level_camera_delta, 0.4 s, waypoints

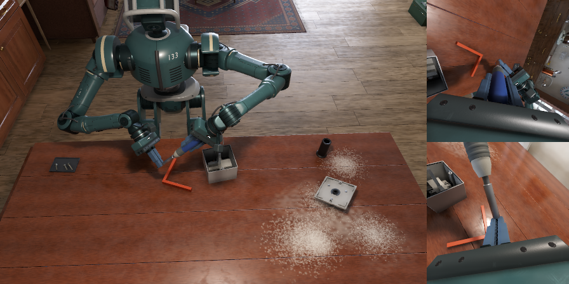R -216 969 703, 53 65 -54, -36 -40 -84, 3. L -99 862 704, -71 71 -4, -71 -71 -1, 29. Base. Camera 1121, -1 77 64, 100 1 0

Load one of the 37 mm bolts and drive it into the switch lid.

R498501500499499499497 L498502501500500500471
